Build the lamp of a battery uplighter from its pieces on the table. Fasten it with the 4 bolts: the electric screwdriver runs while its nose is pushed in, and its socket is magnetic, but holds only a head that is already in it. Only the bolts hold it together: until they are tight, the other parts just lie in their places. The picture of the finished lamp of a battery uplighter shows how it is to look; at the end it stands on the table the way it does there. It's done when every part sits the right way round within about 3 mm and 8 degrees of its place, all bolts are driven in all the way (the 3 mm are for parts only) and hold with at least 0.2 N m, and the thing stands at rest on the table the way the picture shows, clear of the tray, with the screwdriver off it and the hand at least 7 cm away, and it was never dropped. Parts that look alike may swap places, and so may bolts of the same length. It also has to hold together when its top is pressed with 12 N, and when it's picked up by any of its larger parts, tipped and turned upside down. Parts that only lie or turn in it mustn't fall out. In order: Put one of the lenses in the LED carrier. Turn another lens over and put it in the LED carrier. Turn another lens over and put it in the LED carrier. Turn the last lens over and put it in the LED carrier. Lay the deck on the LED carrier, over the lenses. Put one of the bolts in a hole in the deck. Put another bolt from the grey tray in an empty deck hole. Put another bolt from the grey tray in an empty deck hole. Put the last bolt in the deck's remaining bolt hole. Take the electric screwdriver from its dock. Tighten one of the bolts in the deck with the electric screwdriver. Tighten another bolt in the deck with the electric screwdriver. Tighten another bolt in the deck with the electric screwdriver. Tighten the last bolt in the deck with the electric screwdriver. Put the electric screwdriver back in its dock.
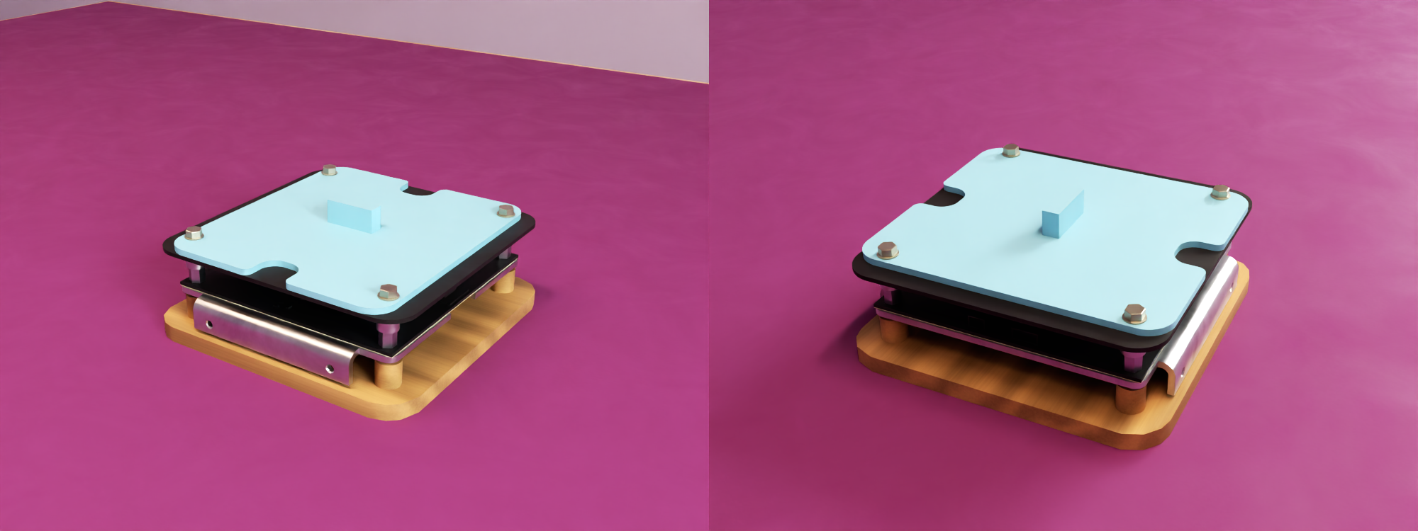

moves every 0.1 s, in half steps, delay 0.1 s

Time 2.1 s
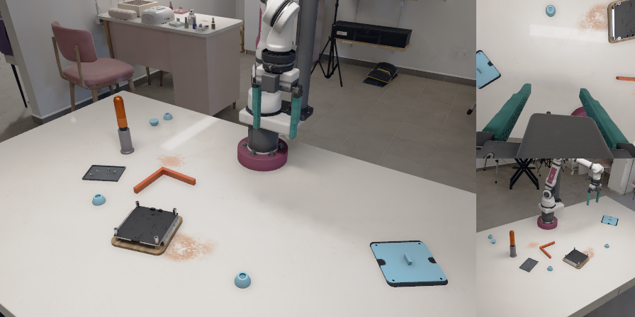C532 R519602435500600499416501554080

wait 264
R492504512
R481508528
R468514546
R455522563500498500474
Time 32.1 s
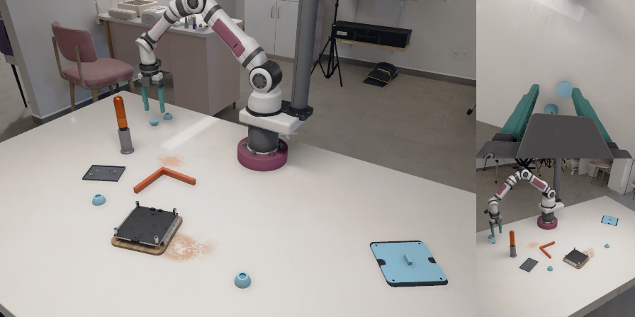C532 R418657579501600498404501527054

R480542526502498502500
R492534514
R499520504
hold
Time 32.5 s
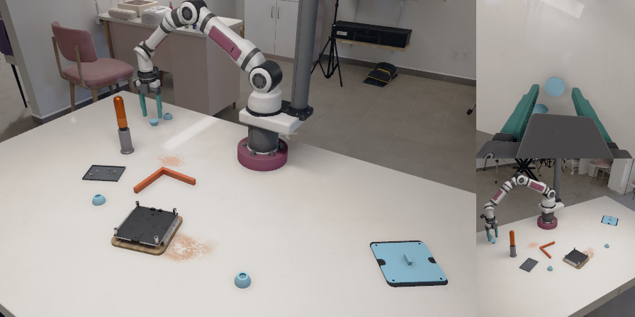C532 R415665584501600499404501526054

hold
hold
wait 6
R500510502
R502522502
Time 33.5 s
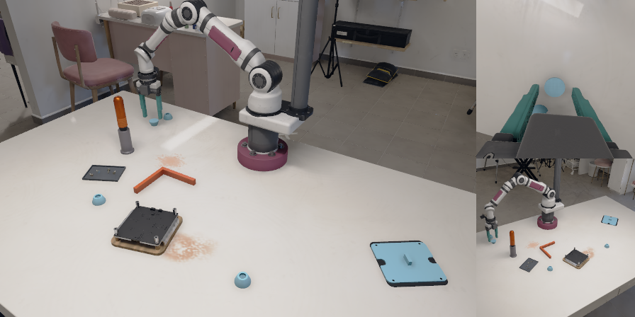C532 R415665584500600499404500526054

R502526502
R502524500
R500514500
R500506500
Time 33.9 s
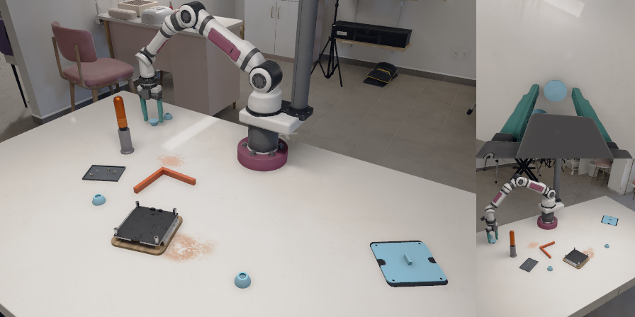C532 R415670584500600499404501526054

hold
R500500500500500500478
hold
hold
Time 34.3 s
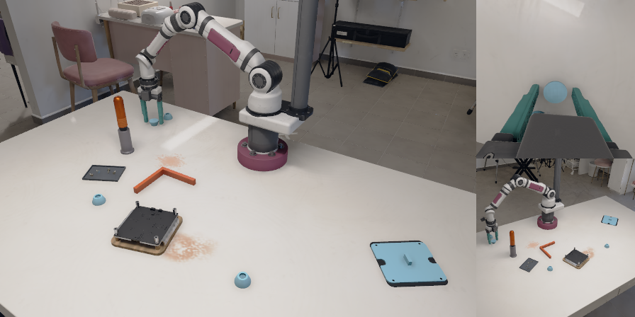C532 R415671584500600499404500526054

hold
hold
hold
R500500500500500500495
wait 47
R500498500
R500482500
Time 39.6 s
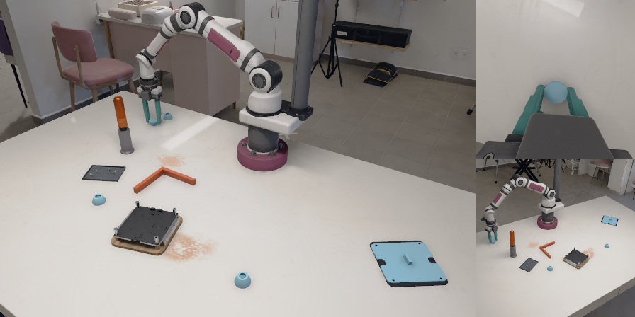C532 R415671584500600499404501526037

R500464500
R501444494500502500500
R501430486
R506432466500504498500
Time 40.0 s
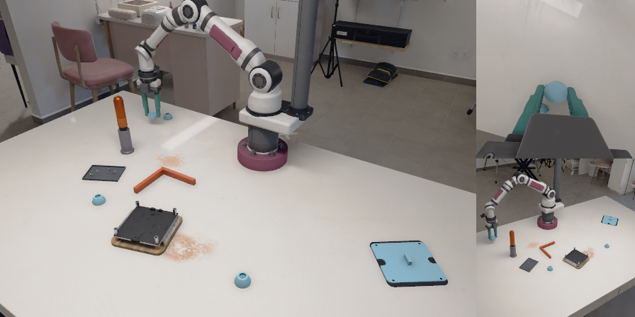C532 R416661583500600499404500527037

R512442443500508498500
R518456421500512498500
R524470406498514498500
R525480400498516498500
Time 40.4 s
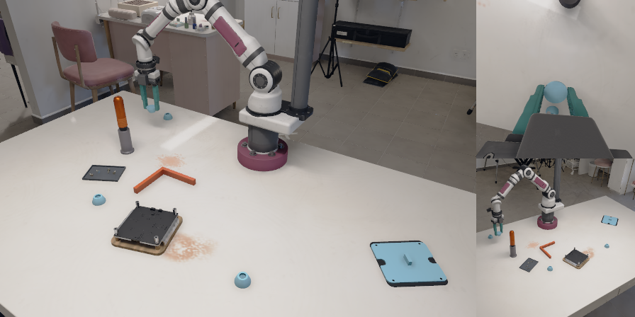C532 R419650569500600501406499534037

R522486398498516498500
R520492399498516498500
R520498399498516498500
R522502398496516499500
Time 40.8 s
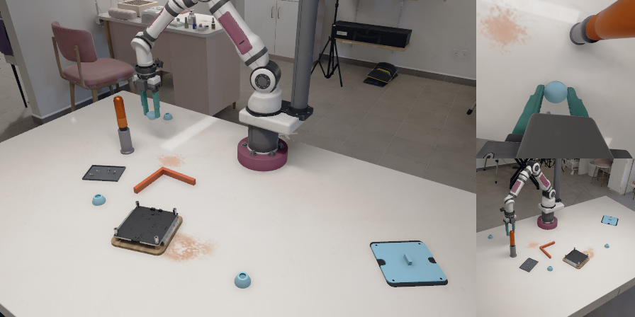C532 R423647548500600501411499545037

R524502398496516501500
R524502398498516500500
R522502398498516498500
R522502398498516498500
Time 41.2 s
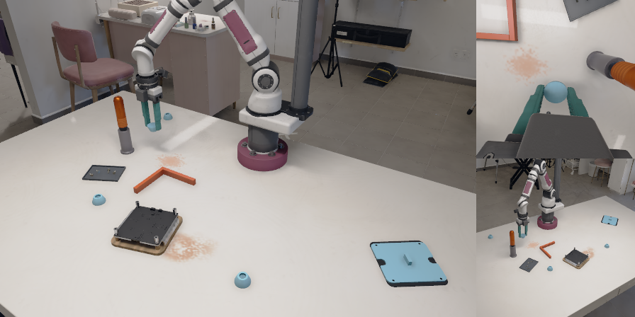C532 R428648526499600500417499555037

R523500400498516498500
R522500398496516499500
R522500396496516501500
R522498398498516500500
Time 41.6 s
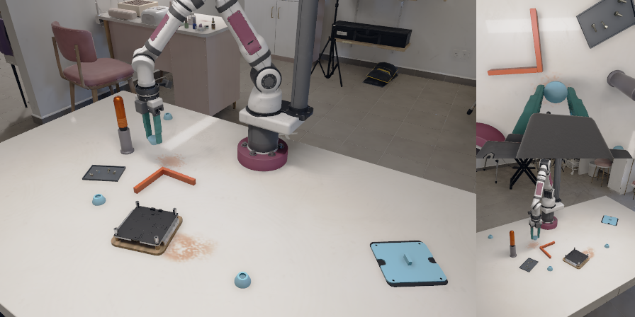C532 R433648504499600500424499565037

R521498401498516498500
R521500401496516499500
R520502399496516499500
R522500396498516498500
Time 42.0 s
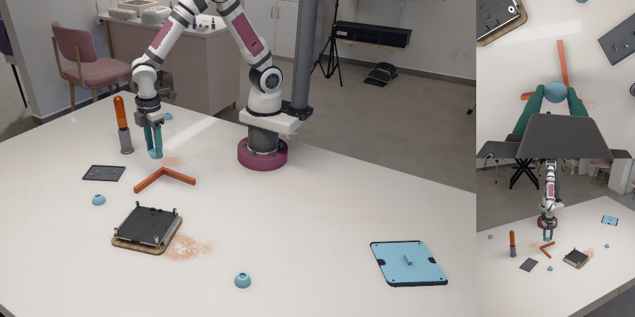C532 R438647483499600500432499574037

R524500396498516500500
R524502396496516501500
R524504394496516499500
R522510396496516499500
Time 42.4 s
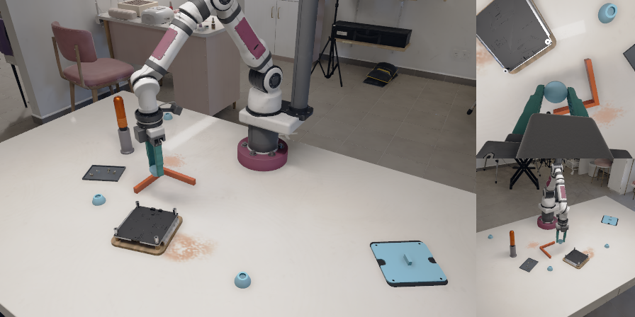C532 R443648461499600500442499581037

R519516401496516501500
R517524412498512500500
R515534428498506500500
R511542449496504501500
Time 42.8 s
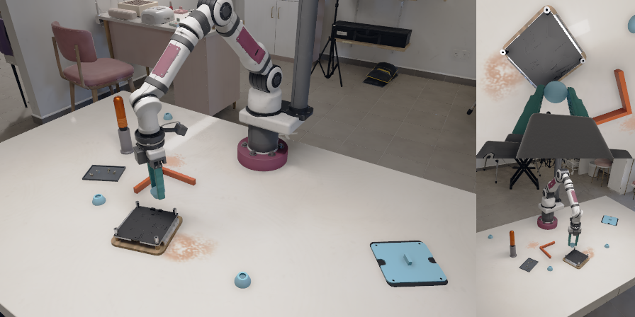C532 R447652441499600501450499587037

R507548470
R504544487
R501534496
R500518500
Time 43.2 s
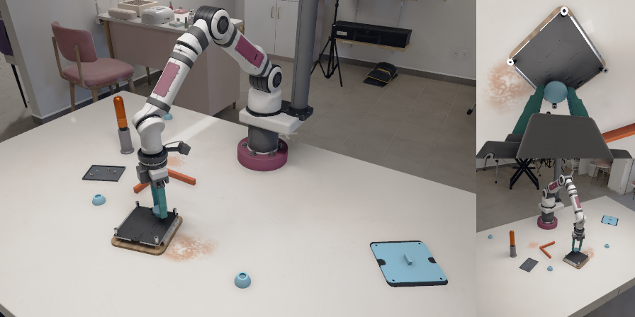C532 R448661435499600499451500587037

hold
hold
R500500500
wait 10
R498504500
R498506500
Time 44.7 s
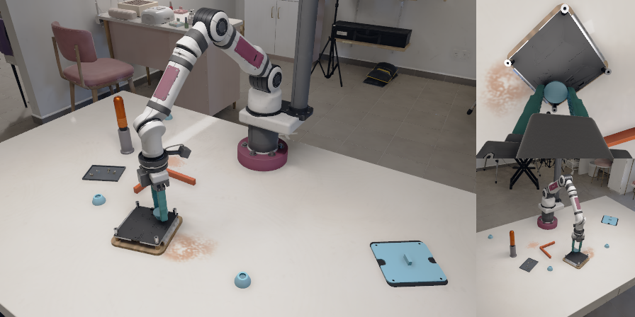C532 R448663436499600499451501587037

R498508502
R500508502
R500506500
hold
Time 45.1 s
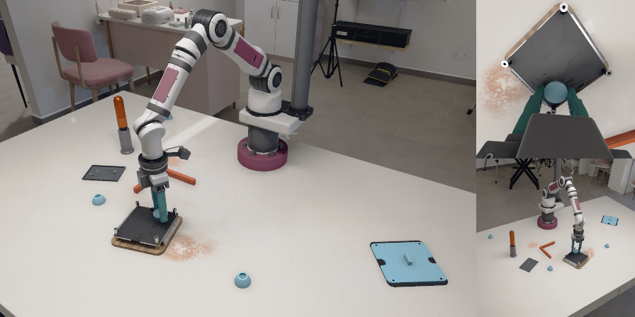C532 R448664436499600499451501587037

hold
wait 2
R500502500500500500515
R500502500500500500507
hold
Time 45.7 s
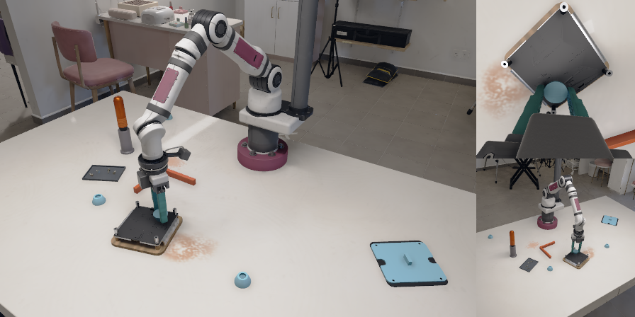C532 R448664436499600499451500587038

hold
hold
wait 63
R500496500
R500480500
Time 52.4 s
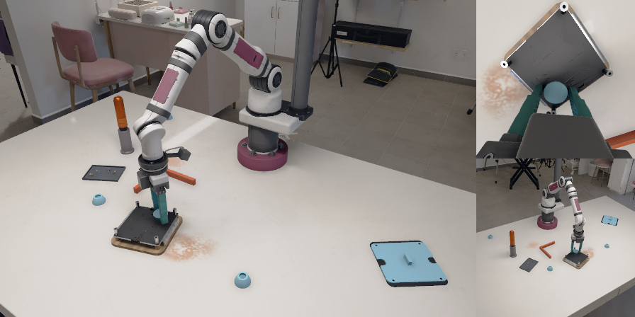C532 R448664436499600499451500587044

R496464501500502498510
R489454506495512493500
R483452509490522488500
R480462512487528486500
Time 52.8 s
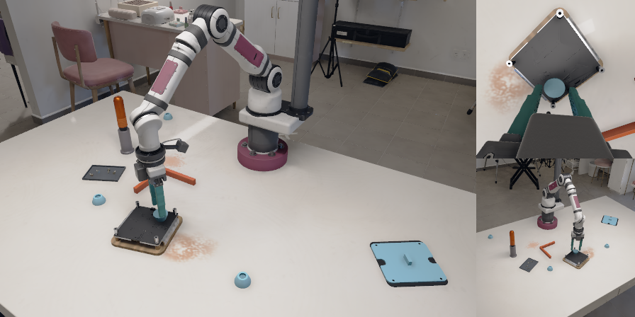C532 R447658436501600497454503589045

R480474512487530484500
R480482512487530484500
R477486510487530484500
R476490513487532484500
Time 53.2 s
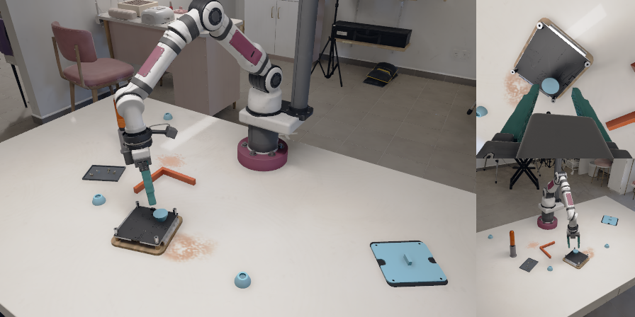C532 R442651439511598486476516596054

R476492513487532484500
R474494513487530484500
R472494513487530484500
R472492513487530484500
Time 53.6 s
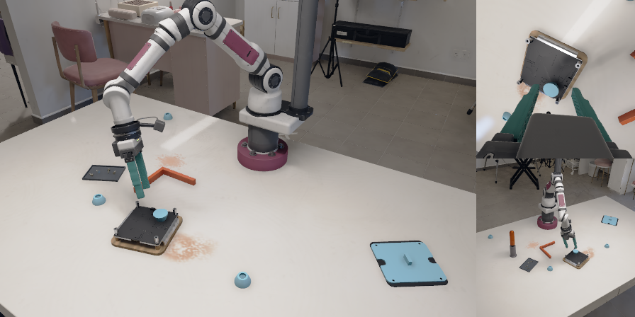C532 R436649442518595473501527596054

R474494513487532484500
R472496513487532486500
R472496513487530486500
R472496513487530484500
